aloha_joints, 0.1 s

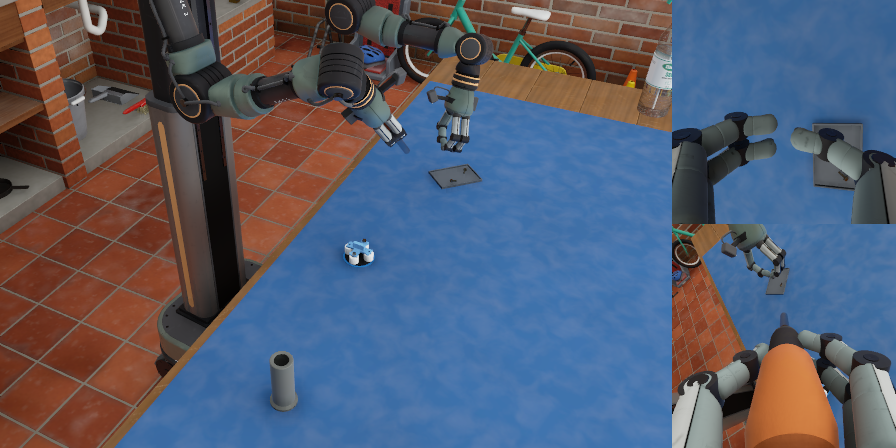R joints 13 1 104 47 -107 49, 476 -82 315, 3 68 -73, 87 -38 -32, 21, tips 0 -19 145, 12 20 146, -12 18 146. L joints 15 5 75 26 -92 -48, 496 194 129, -2 -36 -93, -69 68 -25, 11, tips 0 14 129, 12 -13 131, -12 -13 131. Torso joints 889. Base. Camera 959 -1062 924, -41 68 -61, 85 52 1
[0.270, 0.095, 1.301, 0.461, -1.601, -0.835, 0.08, 0.000, 0.014, 0.129, 0.012, -0.013, 0.131, -0.012, -0.013, 0.131, 0.223, 0.016, 1.813, 0.814, -1.869, 0.852, 0.17, 0.000, -0.019, 0.145, 0.012, 0.020, 0.146, -0.012, 0.018, 0.146, 0.889, 0.000, 0.000, 0.000]

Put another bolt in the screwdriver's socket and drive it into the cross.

[0.282, 0.113, 1.252, 0.382, -1.556, -1.263, 0.08, 0.000, 0.014, 0.129, 0.012, -0.013, 0.130, -0.012, -0.014, 0.131, 0.223, 0.017, 1.816, 0.815, -1.871, 0.854, 0.05, 0.000, 0.004, 0.134, 0.012, -0.001, 0.137, -0.012, 0.001, 0.140, 0.889, 0.000, 0.000, 0.000]
